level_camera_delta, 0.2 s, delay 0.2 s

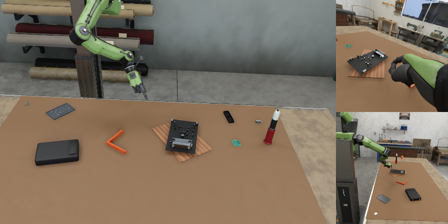R -101 1006 1510, 35 94 1, 18 -6 -98, 0, tips 32 78 95, 29 110 122, 5 40 64, -10 38 58. Base. Camera 1953, 3 60 80, 100 -4 0

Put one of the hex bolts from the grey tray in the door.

R499500500500500500500t500500499i500501500m500500500r500500501 B381500500
